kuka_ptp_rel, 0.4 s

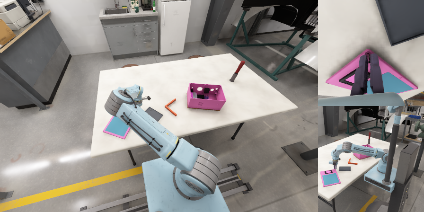R joints -42 75 -47 83 -95 -63 53, 626 177 799, -1 6 -100, -90 -44 -2, 6. Torso joints 583. Base. Camera 13 166 1565, 61 -16 -78, -25 -97 0

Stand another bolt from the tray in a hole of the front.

PTP_REL {A1 1.71, A2 -0.38, A3 1.61, A4 -0.32, A5 1.11, A6 -0.97, A7 -1.16}
GRIP(0.3)
